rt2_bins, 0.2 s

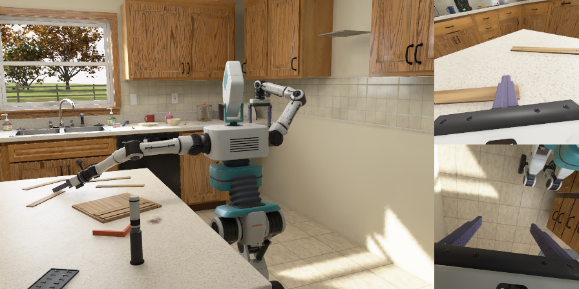R 381 -334 312, 0 0 -100, 1 100 0, 128. L 383 932 17, 45 79 -42, 87 -49 0, 0. Base. Camera -1856 887 594, 91 -37 -16, -38 -92 -1

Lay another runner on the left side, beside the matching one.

0 128 128 128 128 128 128 0 121 115 128 128 128 128 255 128 128 128
